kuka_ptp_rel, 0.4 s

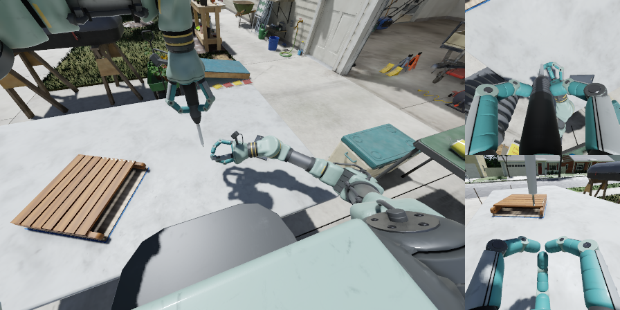R joints 30 45 -46 105 -79 37 -129, 501 -71 868, 33 92 -22, 77 -39 -51, 9, tips 0 -13 133, 11 7 133, -11 7 133. L joints 119 2 -103 73 -92 107 18, 502 -45 1090, -1 -1 -100, 97 -24 -1, 28, tips 0 21 132, 19 -14 133, -18 -11 132. Torso joints 323. Base. Head -18 50. Camera 99 -26 1352, 60 -20 -77, -32 -95 0

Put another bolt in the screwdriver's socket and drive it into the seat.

R: PTP_REL {A1 14.05, A2 8.27, A3 -9.42, A4 -2.14, A5 -11.52, A6 13.17, A7 15.82}
R: GRIP(9.6)
L: PTP_REL {A1 0.67, A2 -0.19, A3 -0.07, A4 -1.03, A5 0.25, A6 0.92, A7 -1.19}
L: GRIP(13.0)
